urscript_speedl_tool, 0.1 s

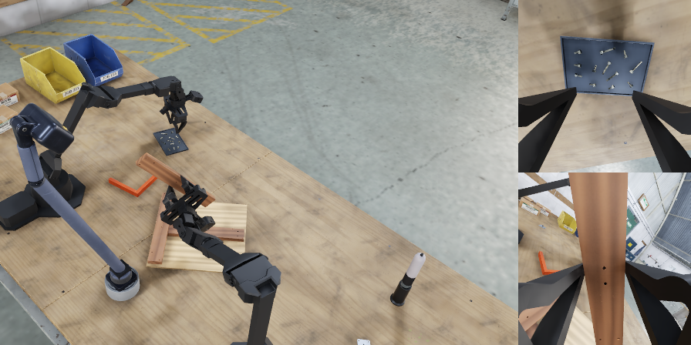R -136 1063 1047, -29 1 96, 70 -68 22, 43. L -210 1262 1562, 0 100 0, -49 0 87, 66. Camera 1339, 7 69 72, 99 -10 0

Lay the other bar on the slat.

speedl(in_tool([0.000, 0.000, 0.000, -0.02, -0.01, 0.01]), a=5) # right
rq_move(127) # right
speedl(in_tool([0.000, 0.000, 0.000, -0.01, 0.01, 0.04]), a=5) # left
rq_move(42) # left
